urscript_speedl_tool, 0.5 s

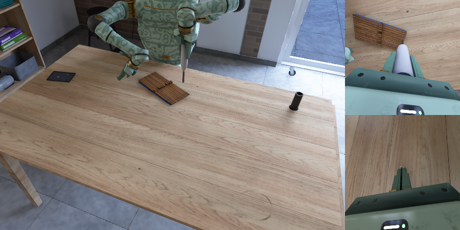R -306 896 1285, -67 74 5, 13 4 99, 2. L 63 673 1169, 0 100 0, 72 0 -69, 36. Base. Camera 948, 0 68 73, 100 -1 0

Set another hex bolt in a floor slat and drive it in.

speedl(in_tool([-0.090, -0.027, -0.085, 0.49, 0.19, -0.47]), a=5) # right
rq_move(254) # right
speedl(in_tool([0.000, 0.000, 0.000, 0.00, 0.00, 0.00]), a=5) # left
rq_move(195) # left
set_base([0.000, 0.000, 0.000])
